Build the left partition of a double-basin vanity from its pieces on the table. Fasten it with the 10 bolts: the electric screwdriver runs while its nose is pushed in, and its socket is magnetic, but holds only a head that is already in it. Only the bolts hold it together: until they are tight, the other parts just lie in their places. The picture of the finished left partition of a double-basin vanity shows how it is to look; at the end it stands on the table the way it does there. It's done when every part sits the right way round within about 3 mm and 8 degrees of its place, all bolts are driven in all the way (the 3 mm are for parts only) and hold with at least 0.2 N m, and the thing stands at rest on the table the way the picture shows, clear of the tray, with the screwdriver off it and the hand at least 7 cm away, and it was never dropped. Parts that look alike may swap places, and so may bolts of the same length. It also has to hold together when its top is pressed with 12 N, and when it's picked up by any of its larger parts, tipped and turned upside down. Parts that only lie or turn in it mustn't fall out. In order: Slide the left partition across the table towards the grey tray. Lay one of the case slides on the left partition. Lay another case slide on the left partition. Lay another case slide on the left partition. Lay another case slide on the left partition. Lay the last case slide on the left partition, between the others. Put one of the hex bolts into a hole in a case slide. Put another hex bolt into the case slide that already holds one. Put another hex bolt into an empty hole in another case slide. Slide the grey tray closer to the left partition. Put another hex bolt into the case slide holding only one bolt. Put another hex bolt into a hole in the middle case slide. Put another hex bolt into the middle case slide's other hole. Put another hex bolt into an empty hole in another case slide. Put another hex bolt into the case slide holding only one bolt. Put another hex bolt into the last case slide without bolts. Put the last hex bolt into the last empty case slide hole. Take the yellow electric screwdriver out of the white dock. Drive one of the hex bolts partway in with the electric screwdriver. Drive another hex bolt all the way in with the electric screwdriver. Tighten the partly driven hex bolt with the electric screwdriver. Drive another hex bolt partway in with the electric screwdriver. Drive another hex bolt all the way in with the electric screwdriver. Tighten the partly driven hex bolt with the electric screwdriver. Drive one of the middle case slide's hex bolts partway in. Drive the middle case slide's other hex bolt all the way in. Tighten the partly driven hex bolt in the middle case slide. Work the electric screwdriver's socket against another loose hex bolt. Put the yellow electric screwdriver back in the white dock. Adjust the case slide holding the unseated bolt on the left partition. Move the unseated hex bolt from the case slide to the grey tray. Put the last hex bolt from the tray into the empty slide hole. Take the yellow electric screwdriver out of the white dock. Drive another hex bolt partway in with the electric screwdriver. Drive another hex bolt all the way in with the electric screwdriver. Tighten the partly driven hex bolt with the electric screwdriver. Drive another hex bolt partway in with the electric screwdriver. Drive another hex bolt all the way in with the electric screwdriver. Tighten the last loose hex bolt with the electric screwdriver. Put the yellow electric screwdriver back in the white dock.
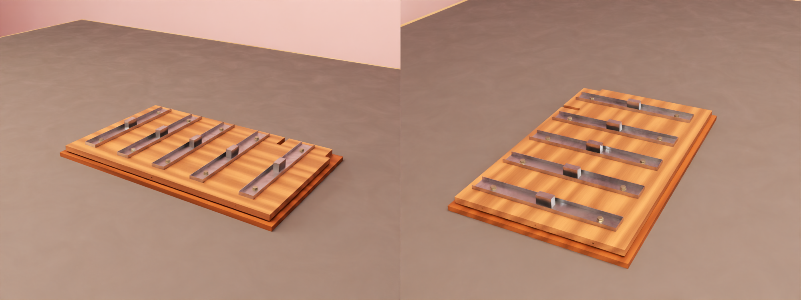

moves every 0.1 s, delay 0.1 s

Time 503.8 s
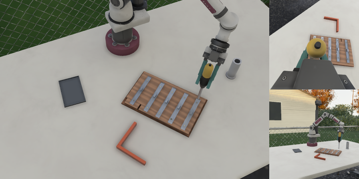C556 R566727408471578445411499546033

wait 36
R498499498500499500500
R495498492
R491497484500498499500
R486496475500497499500
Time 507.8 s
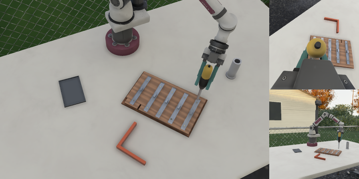C556 R565727406472578445411499545033

R482496467500496500500
R478499460500495500500
R477503460500494500500
R478506464499495500500
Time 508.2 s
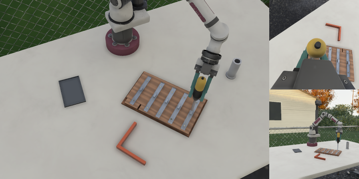C556 R555727389476579444408499538033

R482506471499496500500
R487506480499497500500
R493504489
R498501496500499500500
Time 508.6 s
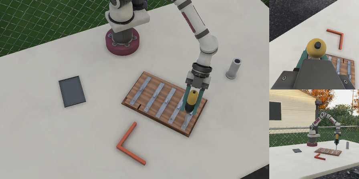C556 R550730379479579442406500534033

hold
R500499500
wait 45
R500500500
R502502499
R503505498
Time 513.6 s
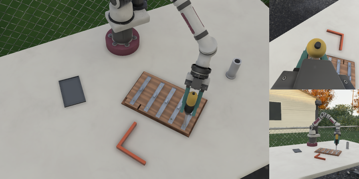C556 R550730379479579442406500534033

R502505499
R501504500
R500503500
R500502500
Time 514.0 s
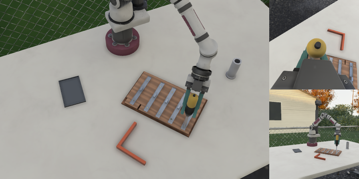C556 R550733379479579442406500534033

R500501500
R500500500
R499500499
hold
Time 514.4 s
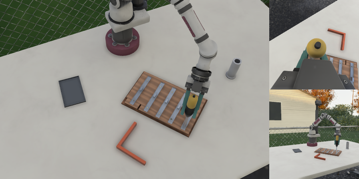C556 R550733378479579442406500534033

R500499499
R500499498500500499500
R498500496503500498500
R496501494506500497500
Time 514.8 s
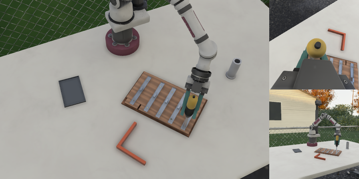C556 R550733378480579443406500534033

R496502492507500496500
R496502492508500495500
R496502491507500495500
R496502492507500495500
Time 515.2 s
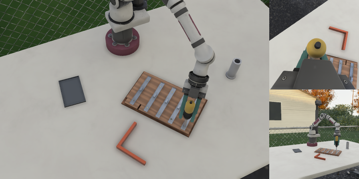C556 R548735375484586452406502534033

R495503492507500495500
R495503492507500496500
R496504492508500496500
R496504492507500495500
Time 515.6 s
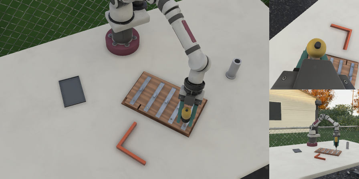C556 R546736371491593464406504535033

R495504492507500495500
R496504493506500496500
R496504493506500496500
R497504495505500496500
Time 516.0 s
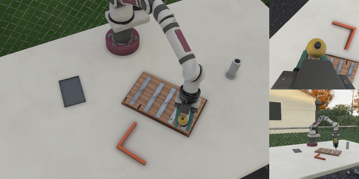C556 R545738368497596474407507535033

R498504496504500497500
R498503497503500498500
hold
R500500499500500500500
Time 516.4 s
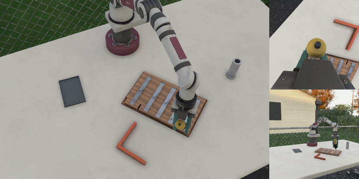C556 R544740367502598481407508536033

hold
hold
hold
hold
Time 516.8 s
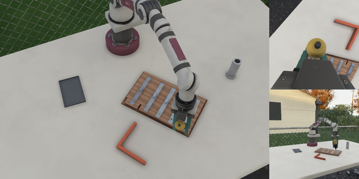C556 R544740366502598482407508536033

hold
hold
hold
hold
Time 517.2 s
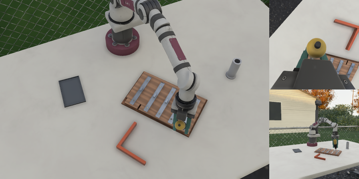C556 R544740366502598482407508536033

hold
hold
hold
hold
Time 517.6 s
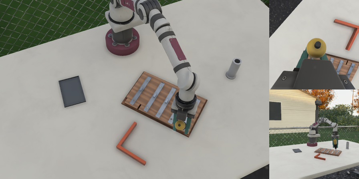C556 R544740366502598482407508536033

hold
hold
hold
hold
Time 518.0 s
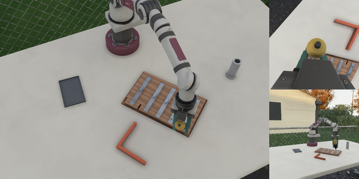C556 R544740366502598482407508536033

hold
hold
hold
hold
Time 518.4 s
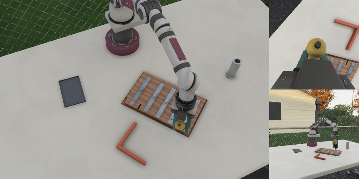C556 R544740366502598482407508536033

hold
hold
hold
hold
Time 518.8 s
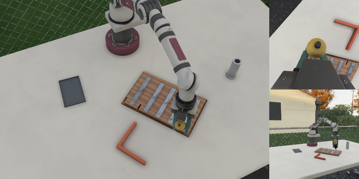C556 R544740366502598482407508536033

hold
hold
hold
hold
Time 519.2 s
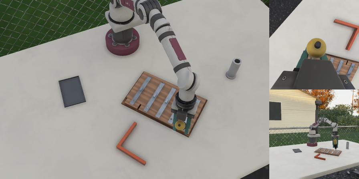C556 R544740366502598482407508536033

hold
hold
hold
hold
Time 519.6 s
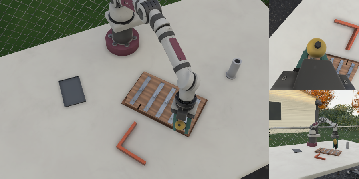C556 R544740366502598482407508536033

hold
R501499500
R502497502498500501500
R503496505496500502500
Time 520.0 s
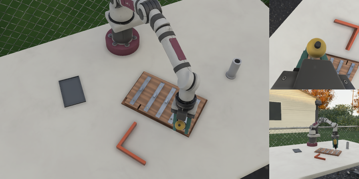C556 R544740367501598481407508536033

R504495507495500503500
R504495508494500503500
R504495508493500504500
R505496508493501504500
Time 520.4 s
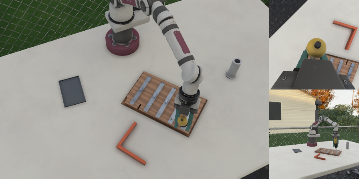C556 R545738369496596471406507534033

R505496508494501504500
R505496508493500504500
R505497509493500504500
R505497509493500504500
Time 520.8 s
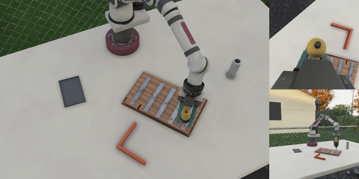C556 R547736372490591460406504534033

R505498509493500504500
R505498509493500504500
R505499508494501503500
R504499508494501503500
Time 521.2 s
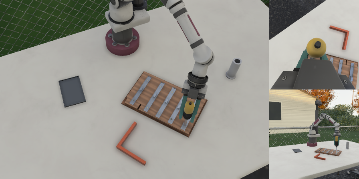C556 R549735376484585450406502533033

R504500507495500503500
R504500506495500503500
R503501505497500502500
R502501503498500500500
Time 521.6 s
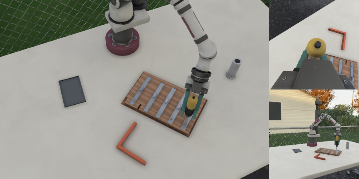C556 R551734379479579442406499534033

hold
hold
hold
hold
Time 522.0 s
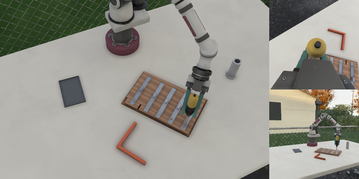C556 R551734379479578441406499534033

hold
hold
R501503500
R501504500
R500504500
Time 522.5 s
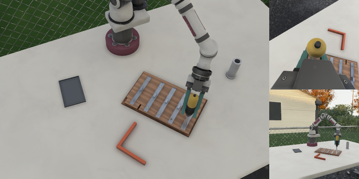C556 R551734379478578441406499534033

R500504500
R501504500
R501504500
R501504500
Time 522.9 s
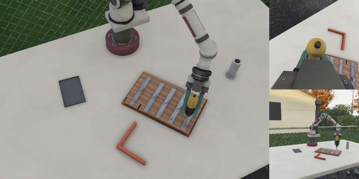C556 R551734379478578441406499534033

R500504500
R500504500
hold
R501505500
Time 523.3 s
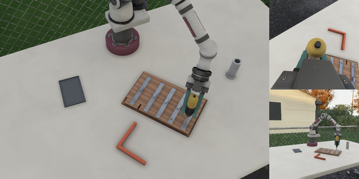C556 R551735379479578441406499533033

hold
hold
hold
R500504500
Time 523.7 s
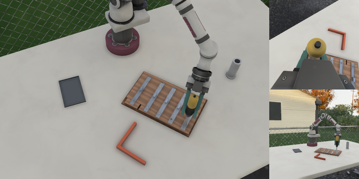C556 R551735379478578441406499533033

hold
hold
hold
hold
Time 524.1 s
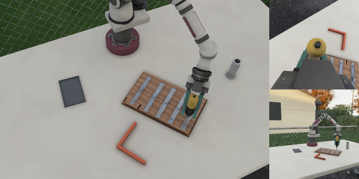C556 R551735379479578441406499533033

hold
hold
hold
hold
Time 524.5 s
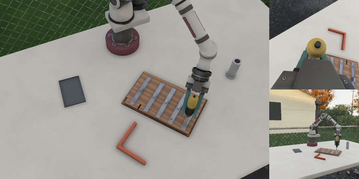C556 R551735379479578441406499533033

hold
hold
hold
hold
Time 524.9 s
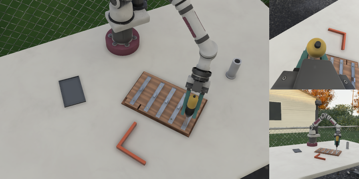C556 R551735379479578441406499533033

hold
hold
hold
hold
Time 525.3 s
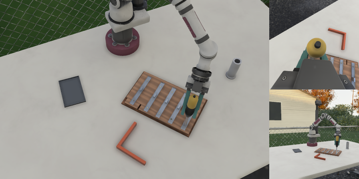C556 R551735379479578441406499533032

hold
hold
hold
hold
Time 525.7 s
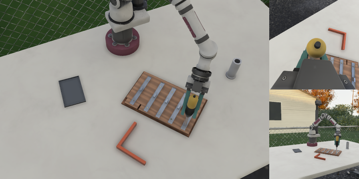C556 R551735379479578441406500533033

hold
hold
hold
hold
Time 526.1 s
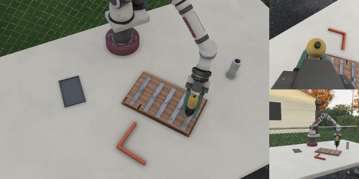C556 R551735379479578441406500533033

hold
hold
hold
hold
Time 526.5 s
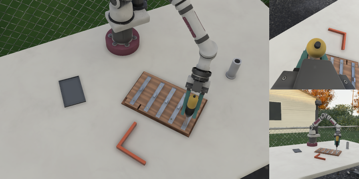C556 R551735379479578441406500533033

hold
R501501500501499499500
R501498500501497499500
R501498500501497499500
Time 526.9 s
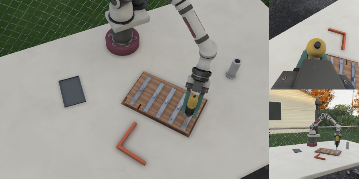C556 R551735379479578441406499533033

R501498500
R500497500501499499500
hold
R500496500500500500500
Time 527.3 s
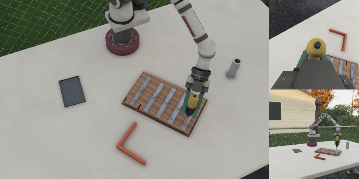C556 R551734379482578441405500530033

R500497500
R500496500
R500495500
R500493500
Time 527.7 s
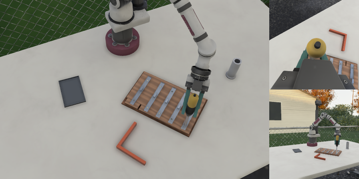C556 R551733379482578441405500530033

R500491500
R502492503500501500500
R505494508500502500500
R509495516500503500500
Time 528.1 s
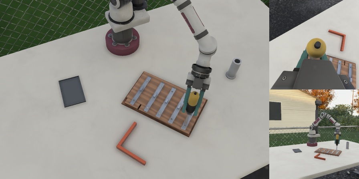C556 R552730380481578441405500530033

R514494524500505500500
R518495531500508500500
R519498537501509500500
R519501538501509500500
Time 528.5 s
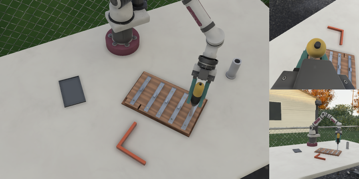C556 R558728391476578442408500539033

R517504535501508500500
R514505528500506500500
R509504519500504500500
R505503511501503500500
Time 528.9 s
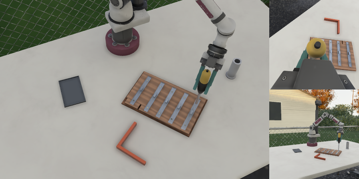C556 R564729404471578445412500547033

hold
hold
hold
hold
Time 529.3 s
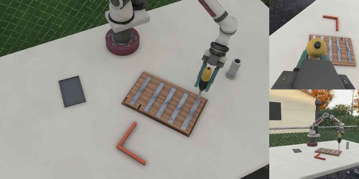C556 R565730407469579446413500550033

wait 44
R500500500
R501503501
R501505502
R500505502
R500504501
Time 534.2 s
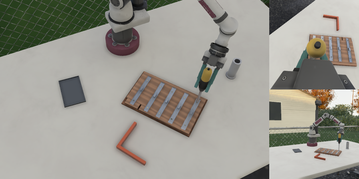C556 R566732407469579446413500550033

R501503500
R501503500
R500503500
R500503500
